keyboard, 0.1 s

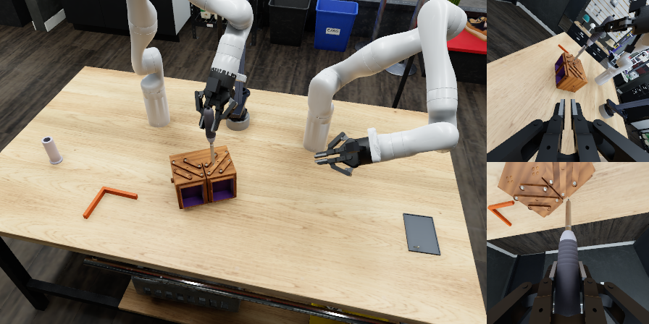R -89 698 863, -28 75 -60, 90 -2 -44, 29. L 238 774 798, -89 42 19, -10 -57 82, 9. Camera 1046, 1 70 71, 100 -1 0

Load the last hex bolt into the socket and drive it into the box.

R> a20 f3 w2 x29 L> d16 r3 s7 i4 q2 l3
